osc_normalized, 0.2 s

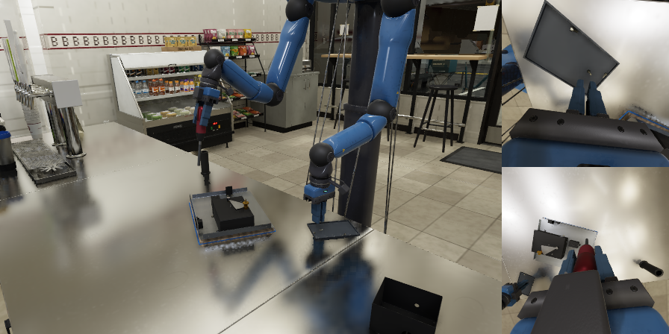R 597 -217 330, 35 0 -94, -1 -100 0, 36. L 426 198 40, 0 0 -100, 99 -13 0, 10. Base. Camera 1234 821 597, -60 -72 -35, -76 65 -3

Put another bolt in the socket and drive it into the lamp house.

[0.000, 0.000, 0.000, 0.000, 0.000, 0.000, 0.99, 0.013, 0.003, 0.016, -0.043, -0.008, 0.150, 0.79, 0.000, 0.000, 0.000]
